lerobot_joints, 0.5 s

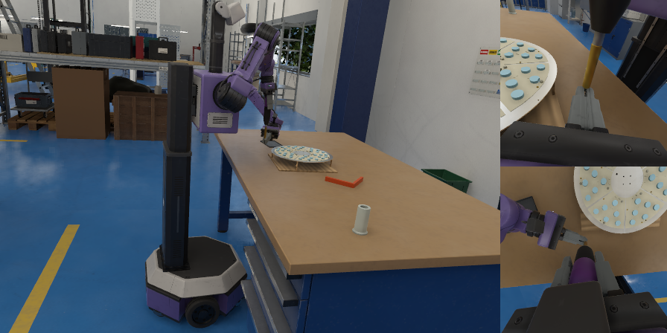R joints 152 -8 63 97 -13 -74 98, 362 114 261, 17 -1 -99, -3 -100 0, 35. L joints 101 47 41 98 20 -83 75, 364 122 77, -55 -78 -30, -82 57 0, 2. Torso joints 686. Base. Camera -311 -1701 523, 30 91 -29, 95 -29 8
{"right_j1.pos": 152.2, "right_j2.pos": -8.4, "right_j3.pos": 62.6, "right_j4.pos": 96.6, "right_j5.pos": -13.3, "right_j6.pos": -73.6, "right_j7.pos": 98.3, "right_grip.pos": 38, "left_j1.pos": 101.2, "left_j2.pos": 47.2, "left_j3.pos": 40.8, "left_j4.pos": 98.1, "left_j5.pos": 20.5, "left_j6.pos": -83.1, "left_j7.pos": 75.3, "left_grip.pos": 2, "t1.pos": 685.9, "forward.pos": 0.0, "left.pos": 0.0, "turn_left.pos": 0.0}

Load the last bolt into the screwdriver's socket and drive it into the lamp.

{"right_j1.pos": 149.2, "right_j2.pos": -5.1, "right_j3.pos": 64.7, "right_j4.pos": 98.6, "right_j5.pos": -17.9, "right_j6.pos": -73.1, "right_j7.pos": 87.4, "right_grip.pos": 0, "left_j1.pos": 101.2, "left_j2.pos": 47.2, "left_j3.pos": 40.9, "left_j4.pos": 98.1, "left_j5.pos": 20.7, "left_j6.pos": -83.3, "left_j7.pos": 75.4, "left_grip.pos": 0, "t1.pos": 686.1, "forward.pos": -0.1, "left.pos": 0.0, "turn_left.pos": 0.0}
